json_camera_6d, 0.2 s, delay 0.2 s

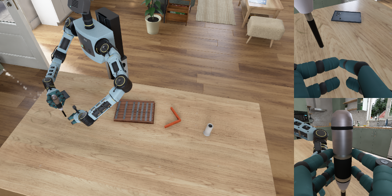R -576 36 1221, 56 63 -54, -83 44 -35, 26, tips 19 -22 130, 19 20 131, -19 21 131, -19 -21 131. L -496 117 1317, -61 -5 79, 66 -58 47, 0, tips 1 -1 132, 19 -13 105, -19 -13 106, -19 13 106. Base. Camera 1166, -1 -64 -77
{"right": {"position": [-0.576, 0.036, 1.221], "rotation": [-0.014, -0.638, -0.770, -0.829, 0.438, -0.348], "gripper": 0.026, "thumb": [0.019, -0.022, 0.130], "index": [0.019, 0.020, 0.131], "middle": [-0.019, 0.021, 0.131], "ring": [-0.019, -0.021, 0.131]}, "left": {"position": [-0.496, 0.117, 1.317], "rotation": [-0.432, -0.812, -0.392, 0.661, -0.581, 0.475], "gripper": 0.000, "thumb": [0.001, -0.001, 0.132], "index": [0.019, -0.013, 0.105], "middle": [-0.019, -0.013, 0.106], "ring": [-0.019, 0.013, 0.106]}, "base": [0.000, 0.000, 0.000]}

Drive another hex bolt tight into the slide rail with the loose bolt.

{"right": {"position": [-0.576, 0.035, 1.221], "rotation": [-0.013, -0.639, -0.769, -0.829, 0.438, -0.349], "gripper": 0.011, "thumb": [0.019, -0.001, 0.122], "index": [0.020, -0.011, 0.116], "middle": [-0.018, -0.012, 0.115], "ring": [-0.018, 0.011, 0.114]}, "left": {"position": [-0.497, 0.116, 1.318], "rotation": [-0.432, -0.812, -0.392, 0.661, -0.581, 0.475], "gripper": 0.000, "thumb": [0.001, -0.001, 0.132], "index": [0.019, -0.013, 0.105], "middle": [-0.019, -0.013, 0.106], "ring": [-0.019, 0.013, 0.106]}, "base": [-0.027, 0.023, 0.000]}
